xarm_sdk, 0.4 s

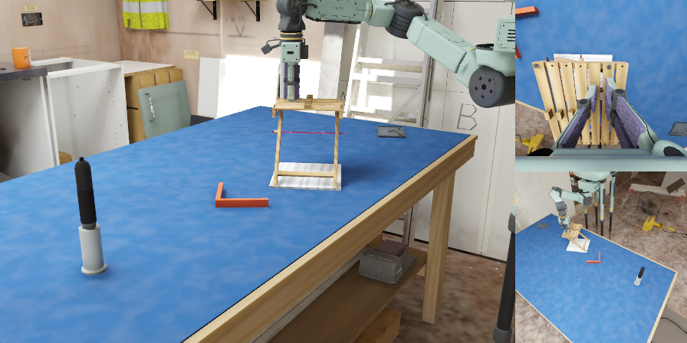R 741 188 226, 0 0 -100, 47 -88 -1, 12. Base. Camera -122 1554 529, 56 -77 -32, -81 -58 -1
arm.set_servo_cartesian([741.3, 187.7, 226.0, -179.7, 0.1, 28.1])
arm.set_gripper_position(87)
base.move(0.0, 0.0, 0.0)

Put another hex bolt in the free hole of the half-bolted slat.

arm.set_servo_cartesian([740.3, 185.2, 230.5, -180.1, 0.5, 50.8])
arm.set_gripper_position(84)
base.move(0.1, 0.1, 0.0)
